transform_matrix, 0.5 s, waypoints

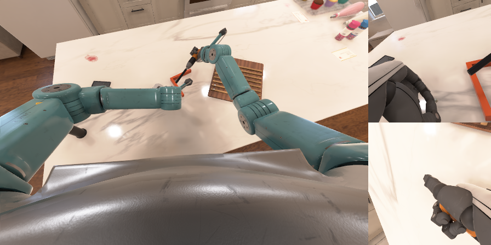R 724 -66 117, 73 68 3, 21 -18 -96, 0, tips 66 94 79, 22 38 66, 5 34 56. L 476 53 53, 26 -21 -94, -64 -77 0, 0, tips 18 -39 106, 19 -51 108, 7 -45 63. Base. Head -4 68. Camera 136 -4 550, 37 -3 -93, -7 -100 0
right matrix: 0.647 0.206 0.734 0.724 -0.713 -0.178 0.679 -0.066 0.270 -0.962 0.032 0.117; gripper: 0.000; thumb: 0.066 0.094 0.079; index: 0.022 0.038 0.066; middle: 0.005 0.034 0.056
left matrix: 0.726 -0.635 0.262 0.476 -0.600 -0.772 -0.210 0.053 0.336 -0.005 -0.942 0.053; gripper: 0.000; thumb: 0.018 -0.039 0.106; index: 0.019 -0.051 0.108; middle: 0.007 -0.045 0.063
base: 0.000 0.000 0.000
head: -0.068 1.186

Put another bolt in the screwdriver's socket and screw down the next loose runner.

right matrix: 0.659 -0.018 0.752 0.701 -0.693 -0.403 0.598 -0.058 0.293 -0.915 -0.278 0.088; thumb: 0.063 0.096 0.079; index: 0.022 0.041 0.061; middle: 0.005 0.040 0.056
left thumb: 0.019 -0.044 0.104; index: 0.020 -0.045 0.104; middle: 0.007 -0.044 0.064
